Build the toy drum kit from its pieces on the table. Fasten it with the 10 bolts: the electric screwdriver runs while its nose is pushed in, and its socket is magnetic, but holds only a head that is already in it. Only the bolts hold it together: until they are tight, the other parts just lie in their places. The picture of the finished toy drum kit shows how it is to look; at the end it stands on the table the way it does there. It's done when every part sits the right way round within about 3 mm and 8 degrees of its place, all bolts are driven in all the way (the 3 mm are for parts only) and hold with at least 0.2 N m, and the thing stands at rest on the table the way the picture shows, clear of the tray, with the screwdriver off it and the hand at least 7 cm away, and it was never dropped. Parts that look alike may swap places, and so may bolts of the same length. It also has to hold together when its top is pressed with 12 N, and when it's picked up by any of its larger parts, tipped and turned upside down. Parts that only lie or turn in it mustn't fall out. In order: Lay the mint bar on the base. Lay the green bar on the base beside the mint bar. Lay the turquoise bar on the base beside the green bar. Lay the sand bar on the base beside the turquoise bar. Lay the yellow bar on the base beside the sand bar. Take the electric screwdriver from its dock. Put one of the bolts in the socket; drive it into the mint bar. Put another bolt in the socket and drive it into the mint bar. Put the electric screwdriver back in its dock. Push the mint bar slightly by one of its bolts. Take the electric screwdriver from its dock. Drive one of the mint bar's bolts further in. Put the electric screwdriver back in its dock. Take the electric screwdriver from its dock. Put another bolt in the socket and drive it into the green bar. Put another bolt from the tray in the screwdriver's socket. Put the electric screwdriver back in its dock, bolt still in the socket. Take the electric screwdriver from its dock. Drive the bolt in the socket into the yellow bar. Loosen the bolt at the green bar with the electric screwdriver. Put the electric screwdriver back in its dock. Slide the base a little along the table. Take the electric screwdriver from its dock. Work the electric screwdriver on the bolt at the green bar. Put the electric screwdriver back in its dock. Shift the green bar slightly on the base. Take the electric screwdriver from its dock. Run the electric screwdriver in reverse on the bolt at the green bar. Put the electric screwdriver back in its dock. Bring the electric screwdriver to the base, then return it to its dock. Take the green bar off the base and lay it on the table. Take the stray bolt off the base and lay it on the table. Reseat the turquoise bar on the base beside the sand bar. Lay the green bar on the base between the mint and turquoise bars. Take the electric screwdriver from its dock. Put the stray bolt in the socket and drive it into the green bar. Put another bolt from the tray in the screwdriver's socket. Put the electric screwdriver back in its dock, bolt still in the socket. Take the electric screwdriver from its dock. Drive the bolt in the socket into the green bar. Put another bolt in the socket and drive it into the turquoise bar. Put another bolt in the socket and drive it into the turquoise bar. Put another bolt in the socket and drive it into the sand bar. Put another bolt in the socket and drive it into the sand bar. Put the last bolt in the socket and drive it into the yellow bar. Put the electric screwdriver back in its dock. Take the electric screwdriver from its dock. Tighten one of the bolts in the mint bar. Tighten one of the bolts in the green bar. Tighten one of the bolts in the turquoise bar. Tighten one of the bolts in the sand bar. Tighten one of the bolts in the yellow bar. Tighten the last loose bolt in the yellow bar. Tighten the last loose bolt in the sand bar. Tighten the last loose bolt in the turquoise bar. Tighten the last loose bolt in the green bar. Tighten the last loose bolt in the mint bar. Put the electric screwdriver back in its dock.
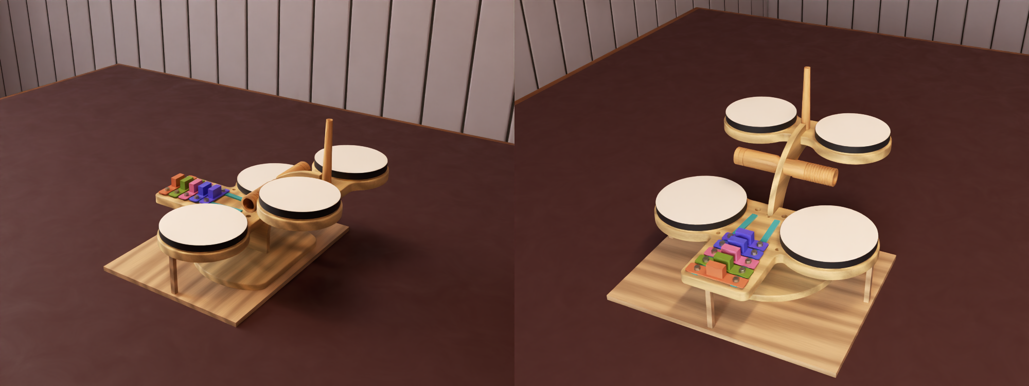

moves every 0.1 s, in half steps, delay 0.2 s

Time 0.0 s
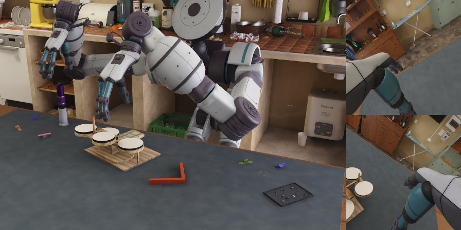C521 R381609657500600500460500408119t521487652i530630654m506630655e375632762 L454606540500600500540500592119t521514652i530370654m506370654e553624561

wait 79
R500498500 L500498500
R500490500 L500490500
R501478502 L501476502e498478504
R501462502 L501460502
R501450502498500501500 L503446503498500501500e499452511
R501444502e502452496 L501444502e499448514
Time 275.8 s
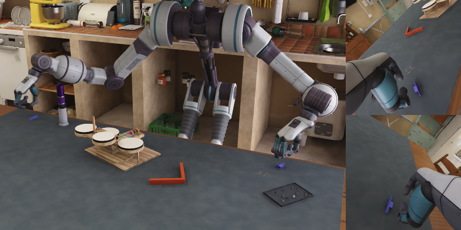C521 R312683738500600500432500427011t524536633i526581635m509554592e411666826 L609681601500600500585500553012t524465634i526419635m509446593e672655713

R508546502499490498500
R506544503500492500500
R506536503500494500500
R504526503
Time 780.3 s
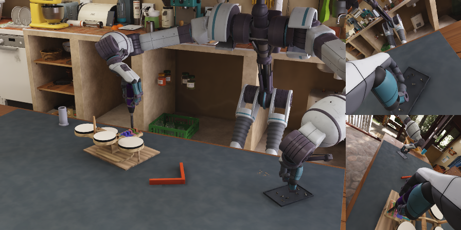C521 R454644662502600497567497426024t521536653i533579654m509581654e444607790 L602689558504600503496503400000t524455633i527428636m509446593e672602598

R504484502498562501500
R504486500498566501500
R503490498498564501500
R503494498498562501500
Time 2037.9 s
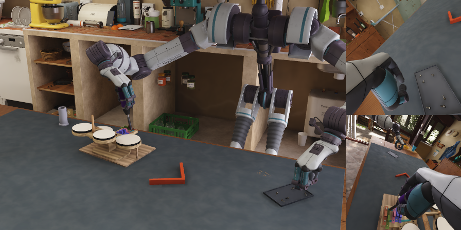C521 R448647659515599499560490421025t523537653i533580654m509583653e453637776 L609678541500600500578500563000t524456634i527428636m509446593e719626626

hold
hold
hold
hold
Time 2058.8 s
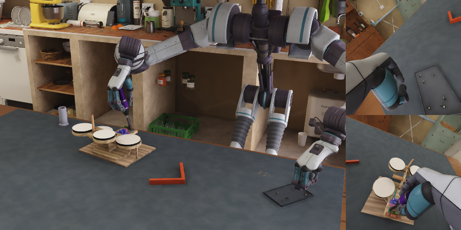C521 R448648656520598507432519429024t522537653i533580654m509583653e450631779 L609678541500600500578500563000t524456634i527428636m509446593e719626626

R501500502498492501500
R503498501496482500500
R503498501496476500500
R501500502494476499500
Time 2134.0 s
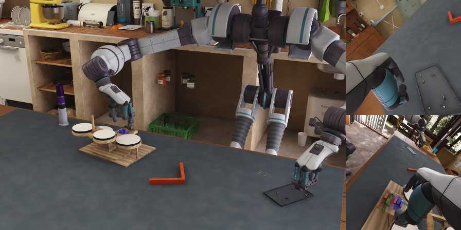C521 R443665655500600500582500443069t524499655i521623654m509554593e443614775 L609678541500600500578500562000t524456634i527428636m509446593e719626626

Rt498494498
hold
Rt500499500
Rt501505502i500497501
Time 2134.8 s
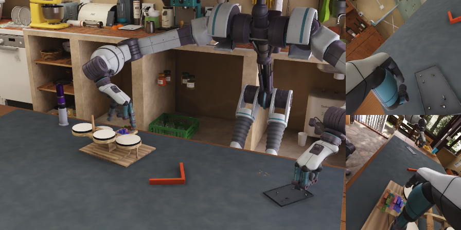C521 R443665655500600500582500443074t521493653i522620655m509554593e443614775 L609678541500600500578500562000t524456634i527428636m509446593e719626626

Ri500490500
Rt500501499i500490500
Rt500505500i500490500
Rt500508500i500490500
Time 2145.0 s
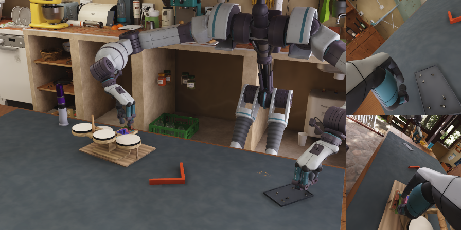C521 R446670664500600500574500433010t521537654i523579655m509554592e444607787 L609678541500600500578500562000t524456634i527428636m509446593e719626626

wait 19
R498502501
R498506501500498500500
R501510502
R501510502500498500500
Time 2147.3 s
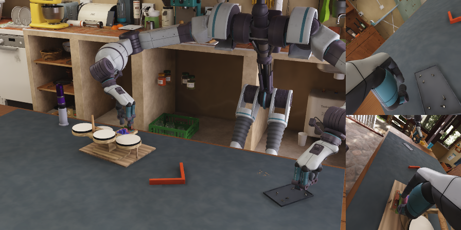C521 R446670664500600500575500433010t521537654i523579655m509554592e444607787 L609678541500600500578500562000t524456634i527428636m509446593e719626626

R500508500
R502506499
R502508499
R500506500
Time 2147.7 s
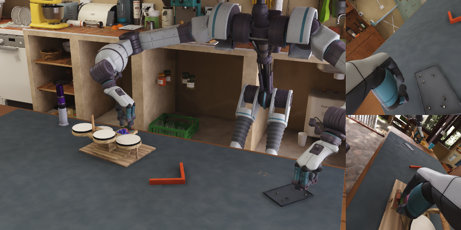C521 R447672664500600500575500434010t521537654i523579655m509554592e444608787 L609678541500600500578500562000t524456634i527428636m509446593e719626626

R500506500
R502504499
hold
hold
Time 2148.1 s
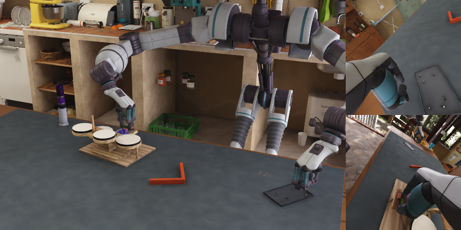C521 R447673664500600500575500434010t521536654i523579655m509554592e444608787 L609678541500600500578500562000t524456634i527428636m509446593e719626626

hold
hold
hold
hold
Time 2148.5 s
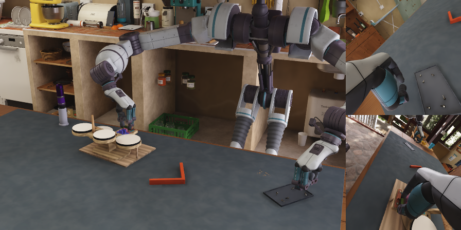C521 R447673664500600500575500434010t521536653i523579655m509554592e444608787 L609678541500600500578500563000t524456634i527428636m509446593e719626626

hold
hold
hold
hold
hold
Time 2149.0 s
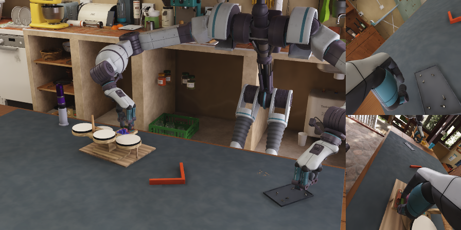C521 R447673664500600500575500434010t521536653i523579655m509554592e444608787 L609678541500600500578500562000t524456634i527428636m509446593e719626626

Rt501500500
hold
hold
hold
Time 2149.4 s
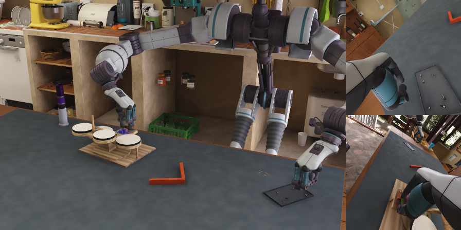C521 R447673664500600500575500434010t521537653i523580655m509554592e444608787 L609678541500600500578500562000t524456634i527428636m509446593e719626626

hold
hold
hold
hold
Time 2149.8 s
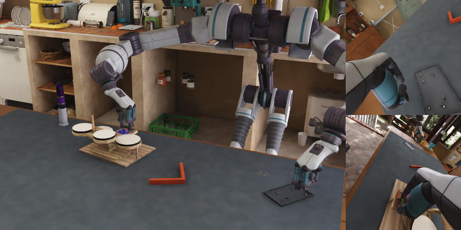C521 R447673664500600500575500434010t522537653i523580655m509554592e444608787 L609678541500600500578500562000t524456634i527428636m509446593e719626626

hold
hold
hold
hold
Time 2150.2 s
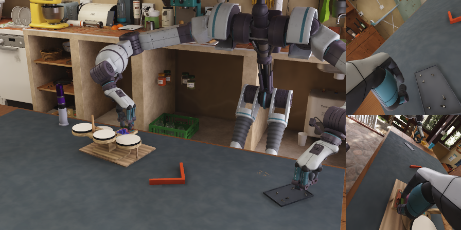C521 R447673664500600500575500434010t522537653i523580655m509554592e444608787 L609678541500600500578500563000t524456634i527428636m509446593e719626626

hold
hold
hold
hold
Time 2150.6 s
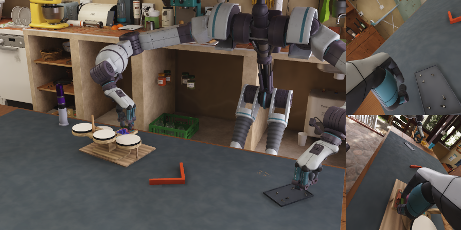C521 R447673664500600500575500434010t522537653i523580655m509554592e444608787 L609678541500600500578500563000t524456634i527428636m509446593e719626626

hold
hold
hold
hold
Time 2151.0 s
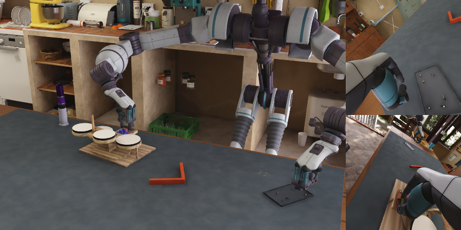C521 R447673664500600500575500434010t522537653i523580655m509554592e444608787 L609678541500600500578500563000t524456634i527428636m509446593e719626626

hold
hold
hold
hold
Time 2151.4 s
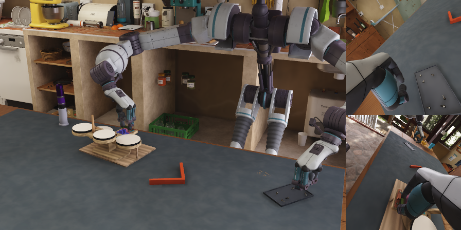C521 R447673664500600500575500434010t522537653i523580655m509554592e444608787 L609678541500600500578500562000t524456634i527428636m509446593e719626626

hold
hold
hold
hold
hold
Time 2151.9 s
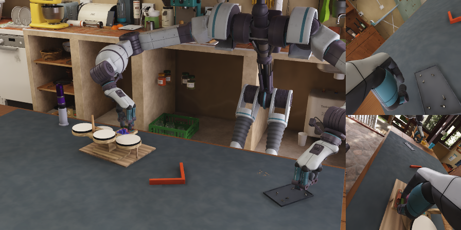C521 R447673664500600500575500434010t522537653i523580655m509554592e444608787 L609678541500600500578500562000t524456634i527428636m509446593e719626626

hold
hold
hold
hold
hold
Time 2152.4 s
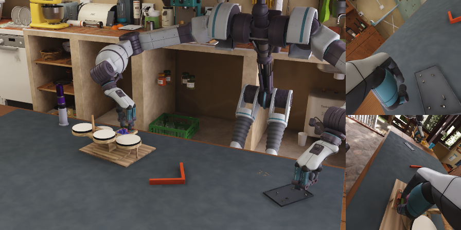C521 R447673664500600500575500434010t522537653i523580655m509554592e444608787 L609678541500600500578500562000t524456634i527428636m509446593e719626626

hold
hold
hold
hold
hold
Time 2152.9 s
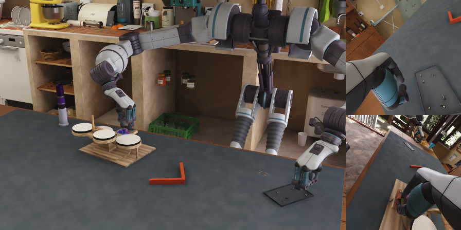C521 R447673664500600500575500434010t522537653i523580655m509554592e444608787 L609678541500600500578500563000t524456634i527428636m509446593e719626626

hold
hold
Rt500502500i500498500
Rt500504499i500496499
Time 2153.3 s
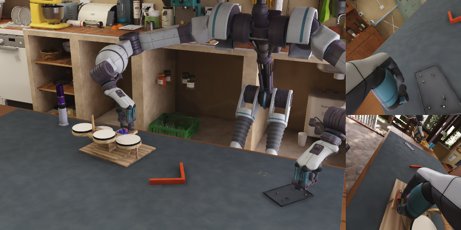C521 R447673664500600500575500434010t522537653i523580655m509554592e444608787 L609678541500600500578500562000t524456634i527428636m509446593e719626626

R498500501t500506499i501494499m500500496
Rt500506499i501494499
Rm500500496
Rt500504499i500496499m500500496
Ri500497499m500500496
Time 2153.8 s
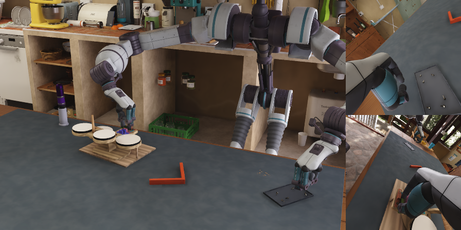C521 R447673664500600500575500434002t522542653i524574654m509554588e444608787 L609678541500600500578500562000t524456634i527428636m509446593e719626626

Rm500500496
Rm500500497
Rt500502500m500501497
hold
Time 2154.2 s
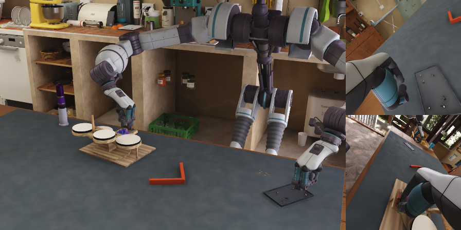C521 R447673664500600500575500434000t522543652i524573654m509554584e444608787 L609678541500600500578500562000t524456634i527428636m509446593e719626626

hold
Ri500498500
Rt500502499
Ri500498500
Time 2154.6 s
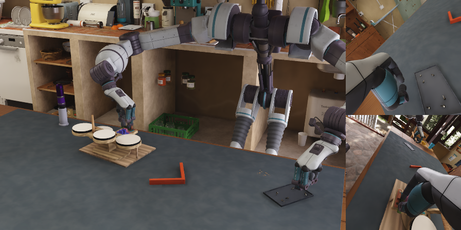C521 R447673664500600500575500434000t522544653i524572654m509555582e444608787 L609678541500600500578500563000t524456634i527428636m509446593e719626626

Rt500503499
hold
hold
Ri500498499
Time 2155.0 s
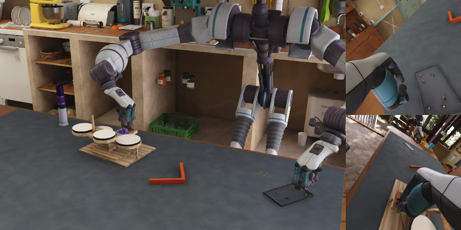C521 R447673664500600500575500434000t521545652i524571654m509555582e444608787 L609678541500600500578500563000t524456634i527428636m509446593e719626626

hold
hold
Rt501502500
R497502499
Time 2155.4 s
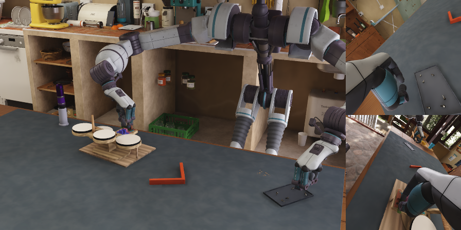C521 R447673664500600500575500434000t521545652i524571654m509555582e444608787 L609678541500600500578500562000t524456634i527428636m509446593e719626626

R494502499
R494502499i500498500
R494502499
R495502496
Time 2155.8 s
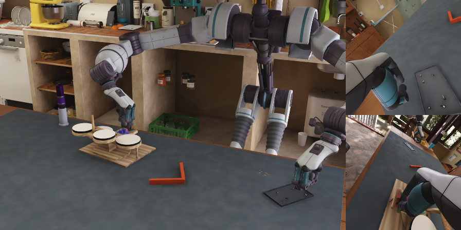C521 R446673664500600500575500434000t522546652i524572654m509555582e444608787 L609678541500600500578500562000t524456634i527428636m509446593e719626626

R496502498i500497499
R498500497
R497494499
R500490500t500501500
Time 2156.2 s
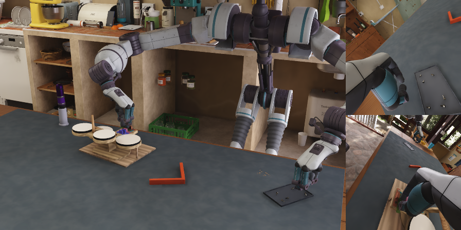C521 R445672663500600500575500434000t522546652i525570654m509555582e444608786 L609678541500600500578500563000t524456634i527428636m509446593e719626626

R500486500
R500486500
R499490498
R500500500
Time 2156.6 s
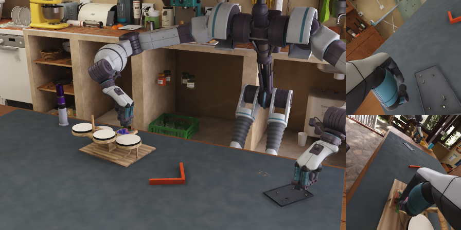C521 R445670663500600500575500434000t522547652i525569653m509555582e444608786 L609678541500600500578500562000t524456634i527428636m509446593e719626626

hold
hold
hold
hold
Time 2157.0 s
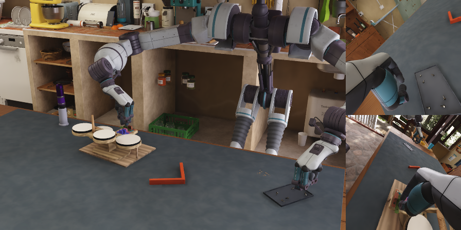C521 R445670663500600500575500434000t522547652i525569653m509555582e444608786 L609678541500600500578500562000t524456634i527428636m509446593e719626626

hold
hold
R500498500
R500496500
R502496499
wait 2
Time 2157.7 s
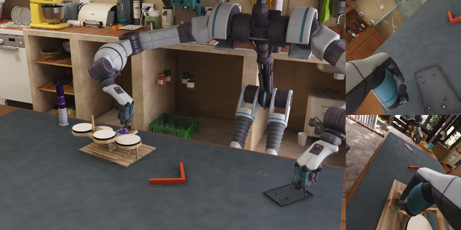C521 R446669663500600500575500434000t522547652i525569653m509555582e444608786 L609678541500600500578500562000t524456634i527428636m509446593e719626626

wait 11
R500498500
R500494500
R503492498
R507492496
R515492491
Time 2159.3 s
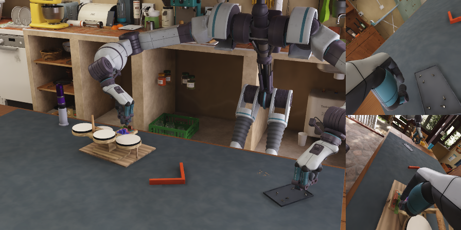C521 R446668663500600500575500434000t522547652i525569653m509555582e444607786 L609678541500600500578500562000t524456634i527428636m509446593e719626626

R524490485
R536492475
R548492468
R556496461
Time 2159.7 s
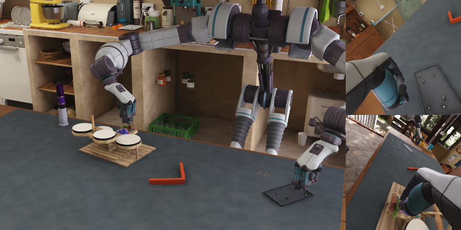C521 R449666660500600500575500434000t522547652i525569653m509555582e443609784 L609678541500600500578500562000t524456634i527428636m509446593e719626626

R557500455
R555504459
R553504465e501518467
R555508468
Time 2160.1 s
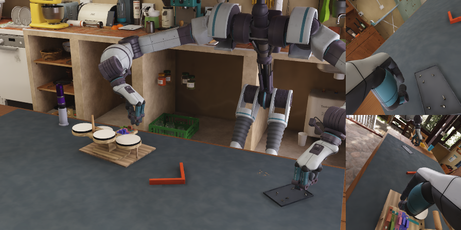C521 R461666652500600500575500434000t522547652i525569653m509555582e444614777 L609678541500600500578500563000t524456634i527428636m509446593e719626626

R556512470
R559518473
R557524474
R556528480
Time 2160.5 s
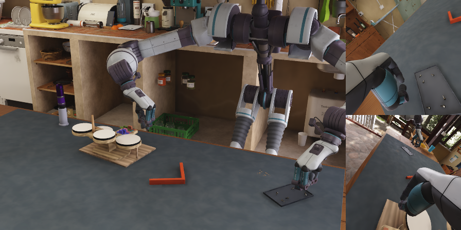C521 R472668645500600500575500434000t522547652i525569653m509555582e444619770 L609678541500600500578500562000t524456634i527428636m509446593e719626626

R553528483
R554526485
R556528484e509520476
R554532485
